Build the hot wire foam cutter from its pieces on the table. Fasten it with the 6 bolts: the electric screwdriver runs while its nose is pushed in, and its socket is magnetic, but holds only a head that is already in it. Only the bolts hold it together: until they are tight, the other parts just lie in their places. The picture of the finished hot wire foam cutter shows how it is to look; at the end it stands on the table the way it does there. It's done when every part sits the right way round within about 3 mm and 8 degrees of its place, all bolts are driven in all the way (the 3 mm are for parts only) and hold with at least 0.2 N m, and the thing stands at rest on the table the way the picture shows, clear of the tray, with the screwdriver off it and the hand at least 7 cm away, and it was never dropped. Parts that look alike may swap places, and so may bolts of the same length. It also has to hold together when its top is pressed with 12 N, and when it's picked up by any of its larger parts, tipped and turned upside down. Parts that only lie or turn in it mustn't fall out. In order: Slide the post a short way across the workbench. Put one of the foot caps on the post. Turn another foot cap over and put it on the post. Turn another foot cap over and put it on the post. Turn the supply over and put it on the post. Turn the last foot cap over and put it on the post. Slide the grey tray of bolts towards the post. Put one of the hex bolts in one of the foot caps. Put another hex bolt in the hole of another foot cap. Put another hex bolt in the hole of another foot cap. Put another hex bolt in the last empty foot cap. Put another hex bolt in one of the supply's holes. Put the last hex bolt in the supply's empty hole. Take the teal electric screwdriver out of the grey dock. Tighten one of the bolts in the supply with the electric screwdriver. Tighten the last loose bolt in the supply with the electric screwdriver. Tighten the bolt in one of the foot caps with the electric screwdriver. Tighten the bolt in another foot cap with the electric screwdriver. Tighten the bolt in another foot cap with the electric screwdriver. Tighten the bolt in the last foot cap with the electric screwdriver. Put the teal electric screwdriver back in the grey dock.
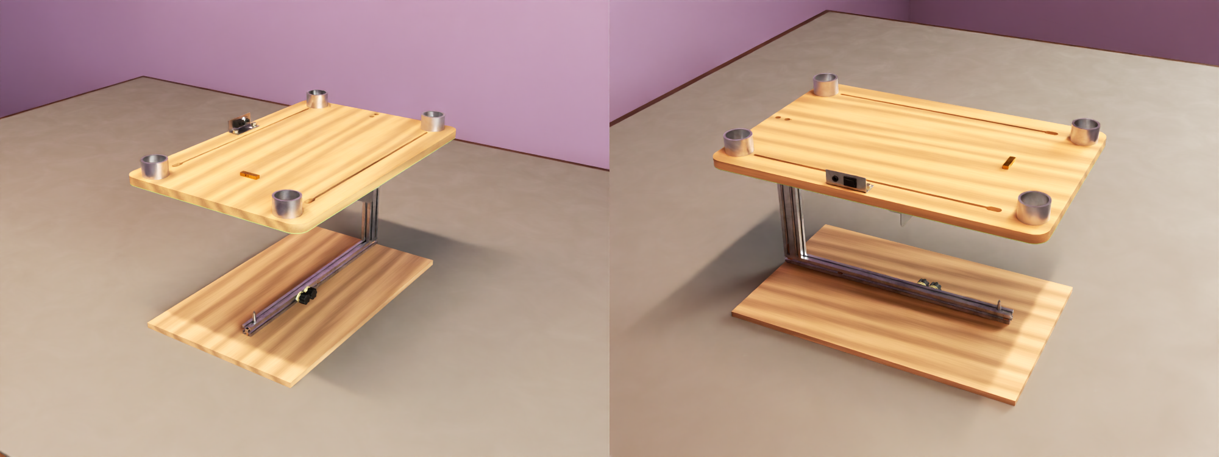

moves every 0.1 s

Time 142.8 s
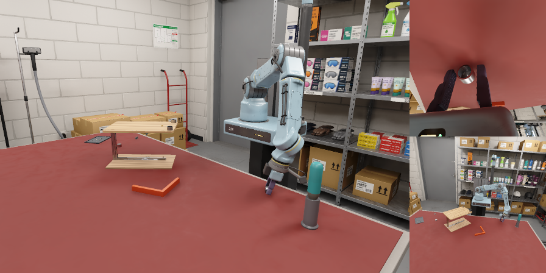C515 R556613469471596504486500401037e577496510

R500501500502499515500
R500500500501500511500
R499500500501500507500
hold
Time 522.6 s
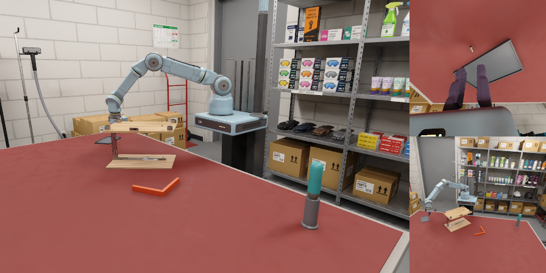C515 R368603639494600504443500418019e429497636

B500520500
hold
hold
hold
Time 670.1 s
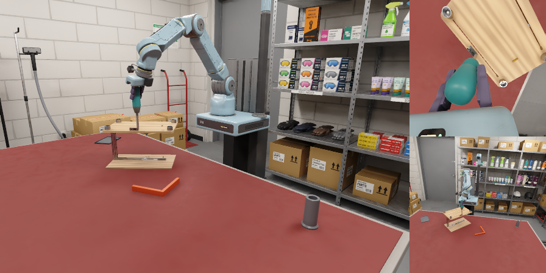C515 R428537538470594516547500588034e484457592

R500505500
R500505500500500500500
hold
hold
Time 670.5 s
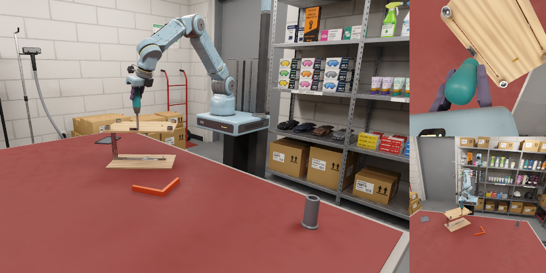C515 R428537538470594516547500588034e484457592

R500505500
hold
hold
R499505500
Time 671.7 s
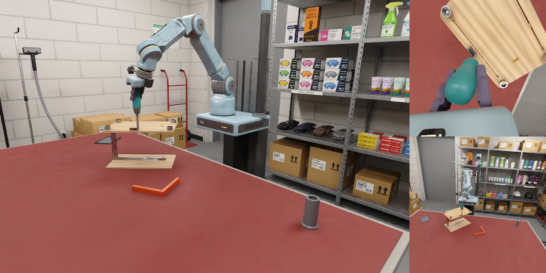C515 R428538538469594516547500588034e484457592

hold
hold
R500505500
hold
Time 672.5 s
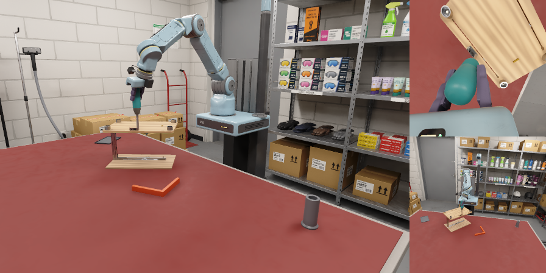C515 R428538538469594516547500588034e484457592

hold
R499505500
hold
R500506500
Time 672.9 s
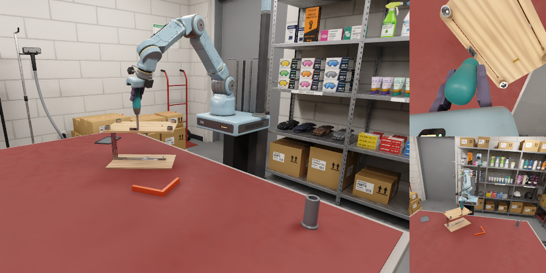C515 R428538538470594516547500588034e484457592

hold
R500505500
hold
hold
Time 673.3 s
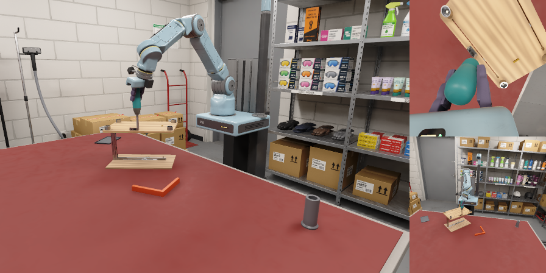C515 R428538538469594516547500588034e484457592

hold
hold
hold
hold
hold
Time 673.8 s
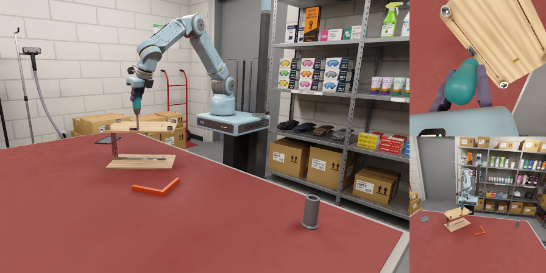C515 R428538538469594516547500588034e484457592

hold
hold
hold
R499504500
R499501500500499500500
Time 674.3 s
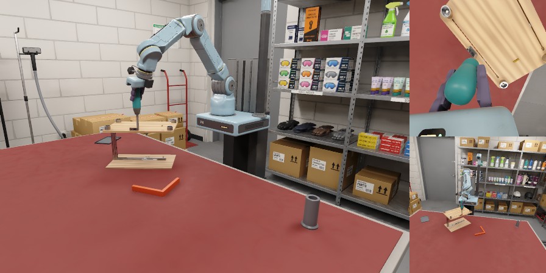C515 R428538538469594516547500588034e484457592

R499499500500497500500
R499498500500496500500
R499499500
R499498500500499500500
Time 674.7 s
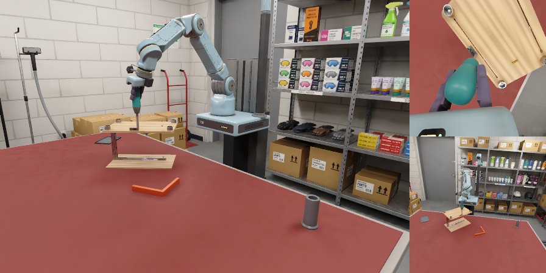C515 R427537538469594515544500590034e484456593

R500498500
R500497500
R500496500
R500495500500499500500
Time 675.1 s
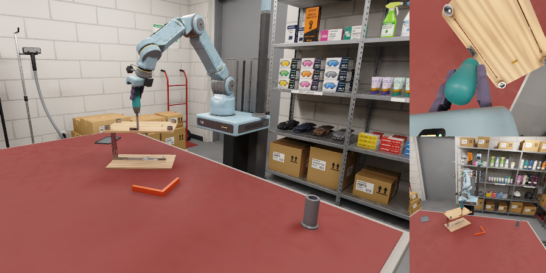C515 R427537538469594515543500590034e484456593

R500496500
R501497500
hold
hold
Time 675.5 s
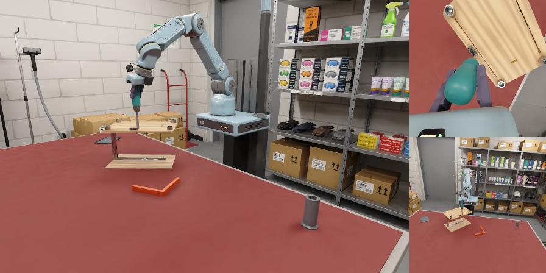C515 R427536538469594515542500591034e484456593

R500499500
hold
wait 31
R500496500
R500491500
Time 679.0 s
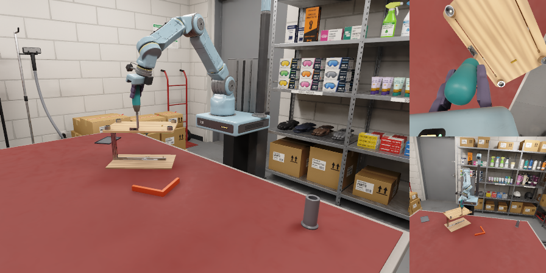C515 R427535538469594515542500591034e484456593

R499486500
R499482499
R498484499
R497490499500498500500
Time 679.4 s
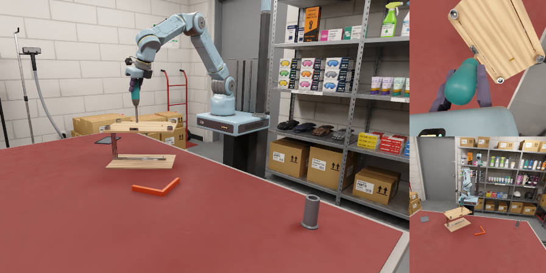C515 R427528537469594514542500591034e485454595

R491498498500495500500
R485503497500492501500
R484506497500492501500
R488505497500495500500
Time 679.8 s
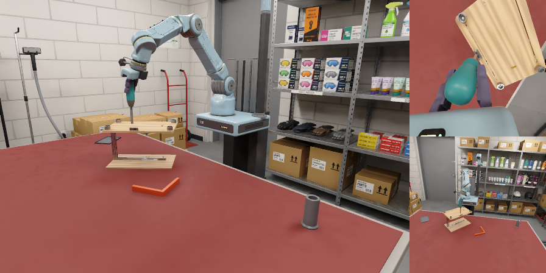C515 R421530536468594512533500595034e482456594

R493502498
R497501499500499500500
hold
hold
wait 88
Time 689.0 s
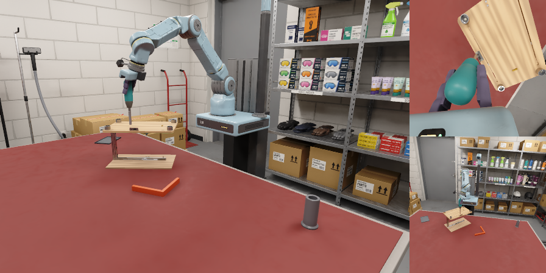C515 R420531536468594511531499595034e481458594

R499500502
R497503504499500500500
R497506505
R498507503
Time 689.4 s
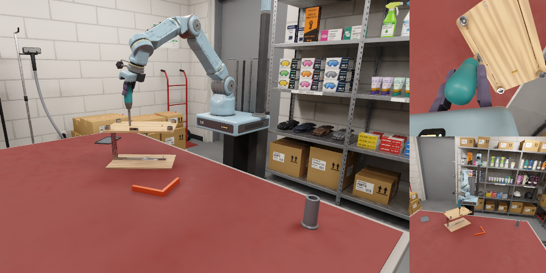C515 R418533538468594511531500595034e480457595

R500505501
R500502500
hold
hold
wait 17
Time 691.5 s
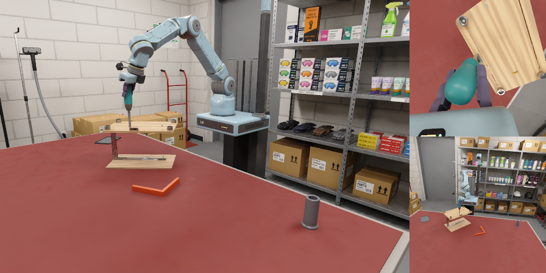C515 R418534538468594511531500595034e480458594

R500501501
R500502501
R500502501
hold
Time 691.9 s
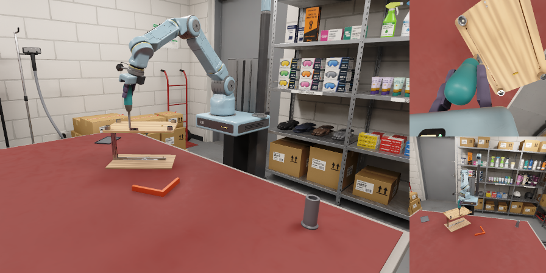C515 R418535538468594511531500595034e479458594

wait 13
R500500499
R500501499
hold
hold
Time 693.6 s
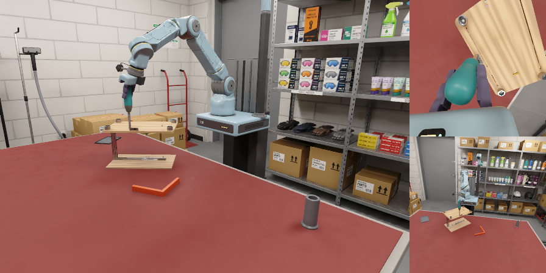C515 R418536538468594511531500595034e479458594

hold
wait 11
R500499501
R500499502
hold
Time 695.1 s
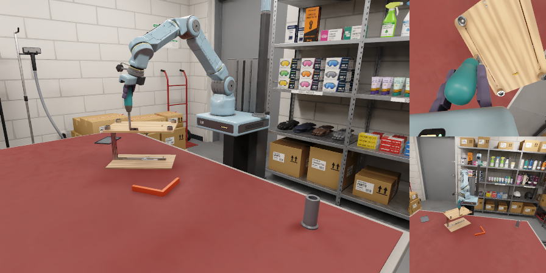C515 R418536538468594511531500595034e479458594

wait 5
R500499500
hold
hold
hold
R500499500
hold
hold
hold
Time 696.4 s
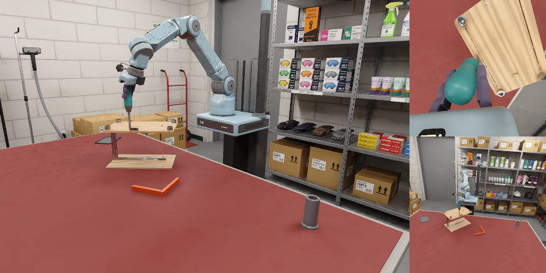C515 R418536538468594511531500595034e479458595

R501499501
R502499502
hold
hold
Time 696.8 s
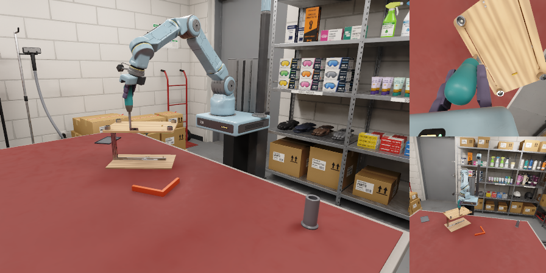C515 R419536539468594511531500595034e480458595

hold
hold
hold
hold
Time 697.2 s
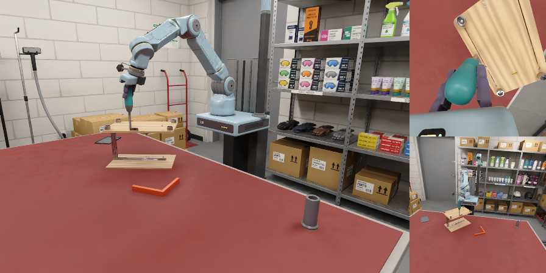C515 R419536539468594511531500595034e480458595

hold
hold
hold
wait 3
R500498500
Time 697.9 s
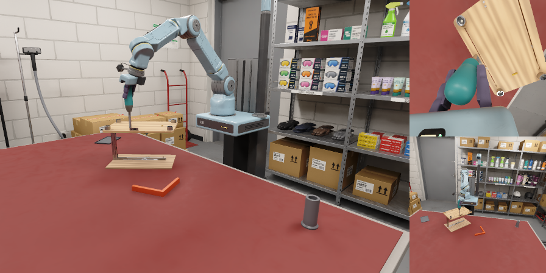C515 R419536539468594511531500595034e480458595

R500494500
R500491499
R501489498
R502490496
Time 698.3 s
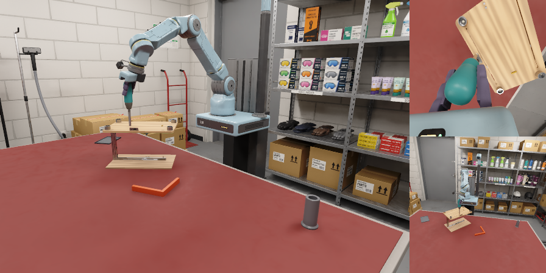C515 R419532538468594511531500595034e480457595

R505492494
R505495494
R503498496
hold
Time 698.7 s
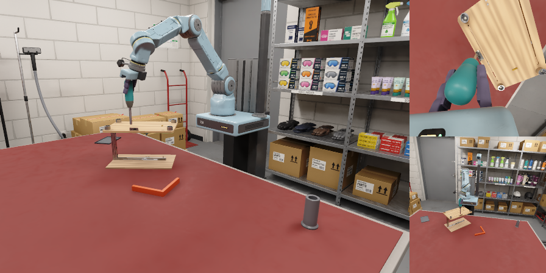C515 R420531536468594511531500595034e481457594

hold
hold
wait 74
R498500502498500499500
R496501506496500498500
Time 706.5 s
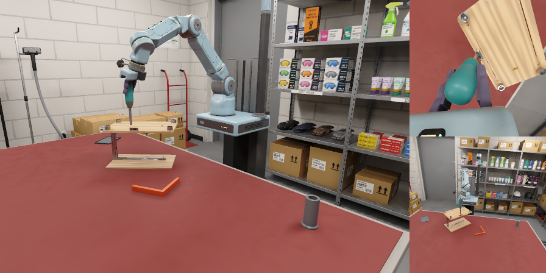C515 R420531537469595509531501595034e481457595

R493503511493500496500
R493504514491500495500
R491504516490500495500
R491503516490500494500
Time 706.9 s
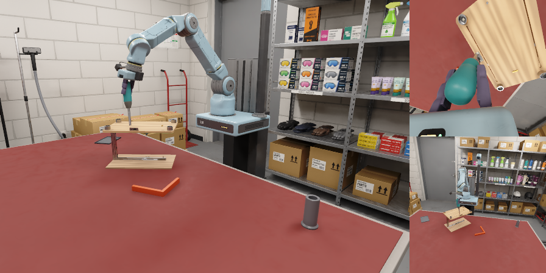C515 R416533543475597496532512594034e477454603

R492504516490500494500
R492505514491500495500
R494506510493500497500
R498507504496500498500
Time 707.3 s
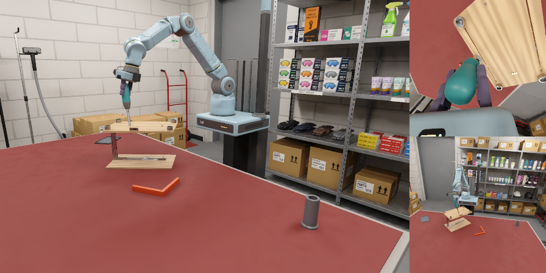C515 R413536548481597485533521592034e472453612

R501505500
hold
hold
hold
R500499500
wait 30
R500500500
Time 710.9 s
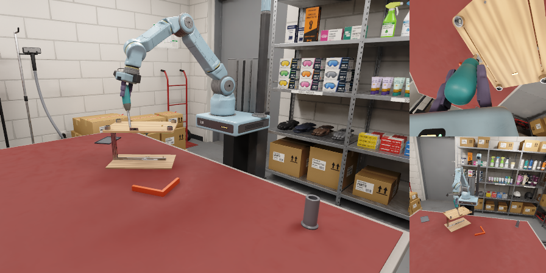C515 R413537548482597485533521592034e471453612

R499501499500500499500
R499502499
hold
hold
hold
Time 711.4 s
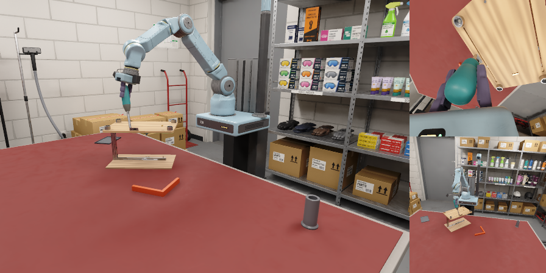C515 R413538547483597485533520592034e470454612

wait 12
R501498500
R502498499501501501500
hold
hold
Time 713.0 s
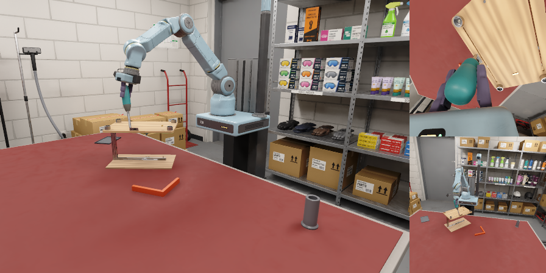C515 R414538547482597486534520592034e471454611

hold
hold
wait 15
R501500500
R501502499
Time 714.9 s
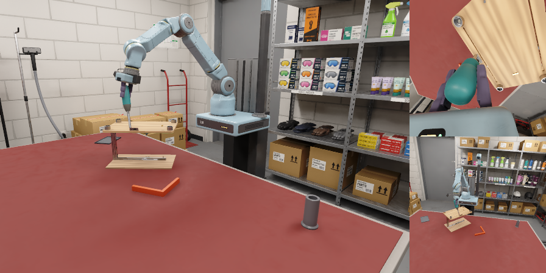C515 R414538547482597486534519592034e471454611

R501502499
hold
hold
hold
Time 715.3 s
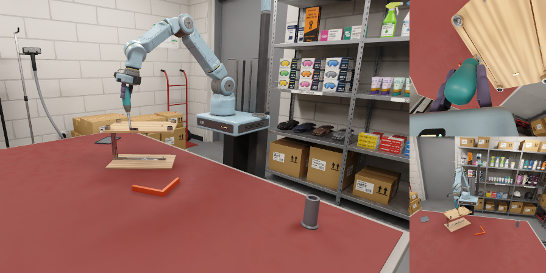C515 R414539547482597486534520592034e471454610

hold
hold
hold
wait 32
R500499500501500500500
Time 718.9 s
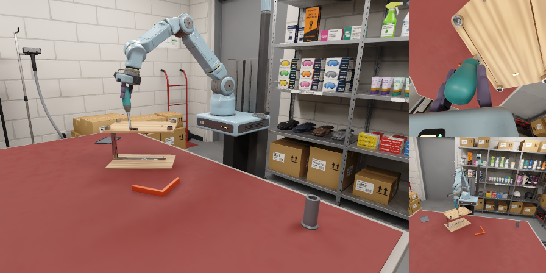C515 R414539547482597486534520592034e471454610

R502498497503500501500
R503498494505500503500
R504497493506500504500
R505496492507499504500
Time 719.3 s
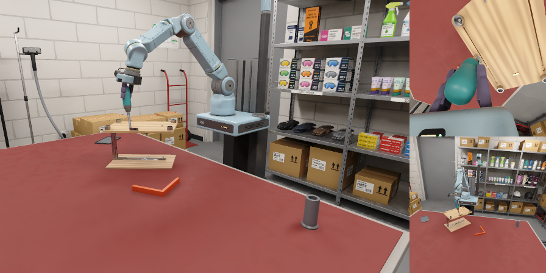C515 R415538545479597491533516593034e473455606

R505496491508499504500
R505496491508500505500
R506497491507500505500
R506496491507500504500
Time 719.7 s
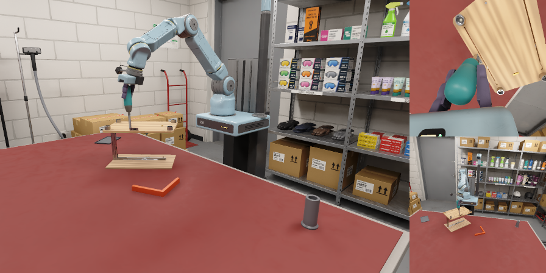C515 R417537541472596504532506595034e477456599

R505496492507499504500
R505497493505499504500
R503498496503500502500
R501498499
